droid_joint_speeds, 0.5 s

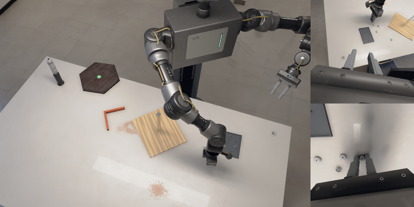R joints 84 4 -121 62 -59 9 -96, 594 -110 14, 0 0 -100, 93 -37 0, 18. L joints 52 76 -41 133 -59 5 -94, 438 290 267, 36 -61 -71, -86 -50 0, 33. Torso joints 739. Base. Camera 1056 -507 1402, -54 13 -83, 27 96 -3

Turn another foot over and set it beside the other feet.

[0.00, -0.02, -0.01, -0.03, -0.02, 0.03, -0.01, 0.70, 0.00, 0.00, 0.00, 0.00, 0.00, 0.00, 0.00, 0.70, 0.000, 0.000, 0.000, 0.000]
